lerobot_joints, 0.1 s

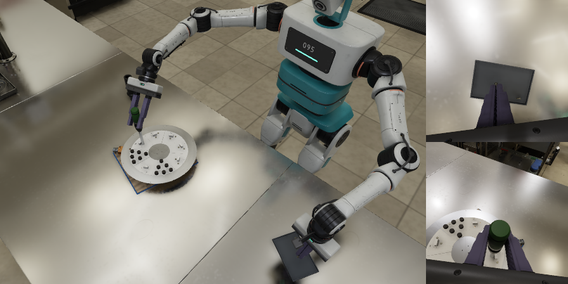R joints 82 47 -87 66 -83 41 -14, 724 -295 179, 63 33 -70, 46 -89 -1, 30. L joints 65 46 -61 56 -107 88 4, 563 422 54, 1 -5 -100, -4 -100 5, 2. Torso joints 350. Base. Camera 1029 515 1025, -43 -49 -76, -77 64 1
{"right_j1.pos": 82.3, "right_j2.pos": 47.3, "right_j3.pos": -86.8, "right_j4.pos": 65.5, "right_j5.pos": -83.2, "right_j6.pos": 41.2, "right_j7.pos": -14.3, "right_grip.pos": 24, "left_j1.pos": 65.0, "left_j2.pos": 45.6, "left_j3.pos": -61.3, "left_j4.pos": 56.3, "left_j5.pos": -107.0, "left_j6.pos": 88.2, "left_j7.pos": 4.2, "left_grip.pos": 1, "t1.pos": 349.5, "forward.pos": 0.0, "left.pos": 0.0, "turn_left.pos": 0.0}

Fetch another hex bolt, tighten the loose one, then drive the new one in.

{"right_j1.pos": 81.8, "right_j2.pos": 47.1, "right_j3.pos": -86.9, "right_j4.pos": 65.2, "right_j5.pos": -83.1, "right_j6.pos": 40.9, "right_j7.pos": -14.6, "right_grip.pos": 0, "left_j1.pos": 62.4, "left_j2.pos": 47.1, "left_j3.pos": -58.9, "left_j4.pos": 63.2, "left_j5.pos": -103.8, "left_j6.pos": 84.3, "left_j7.pos": 2.3, "left_grip.pos": 0, "t1.pos": 349.3, "forward.pos": 0.0, "left.pos": 0.1, "turn_left.pos": 0.0}
